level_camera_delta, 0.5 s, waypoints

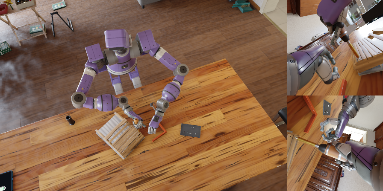R -149 1425 617, -8 38 -92, 100 2 -8, 0, tips 65 96 79, 21 34 81, 6 28 63, -11 28 56. L -54 1532 654, -19 89 -41, 38 45 81, 2, tips 18 -34 107, 18 -60 108, 7 -43 74, -10 -40 66. Base. Camera 2397, -6 84 53, 100 7 0

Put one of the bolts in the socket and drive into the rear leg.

R500503501500500500500t500499501i500501493m500503496r500503496 L500500500500500500499t500499500i500501500m500500500r500500500
